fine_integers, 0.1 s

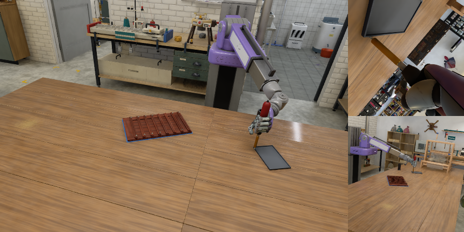R 740 143 127, 45 -89 -11, 87 46 -18, 0, tips 36 64 103, 19 31 74, 5 29 74, -8 26 68, -20 28 65. Base. Camera 1623 38 663, -83 -20 -52, -27 96 5
74033,14281,12652,7869,15922,-9524,0,3556,6375,10251,1888,3131,7356,513,2895,7397,-837,2620,6827,-1996,2792,6544,0,0,0

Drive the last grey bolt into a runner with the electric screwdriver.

74033,14287,12739,7855,15889,-9539,0,3390,6583,10146,1950,3024,6968,513,2893,7386,-822,2642,6628,-1801,2904,5080,-9,23,1
